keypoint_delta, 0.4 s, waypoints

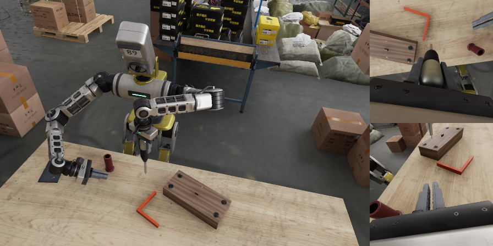R -309 946 699, 89 43 12, 16 -6 -99, 7. L -120 751 706, 0 100 0, -83 0 55, 36. Base. Camera 1077, 5 65 76, 100 -7 0

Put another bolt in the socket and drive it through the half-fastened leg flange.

R402485564424591492433587485 L628537547510501495493501506 B500500500
